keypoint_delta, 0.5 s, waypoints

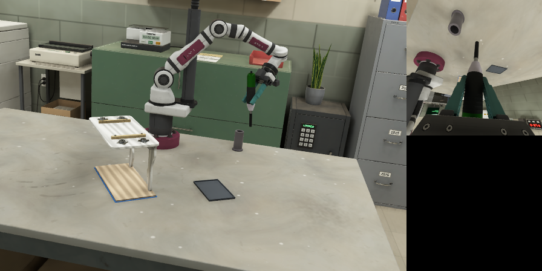R 225 428 1762, -49 76 -44, 61 -6 -79, 35. Camera 669, 3 32 95, 100 -9 0

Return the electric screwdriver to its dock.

R484543562491485486481489502
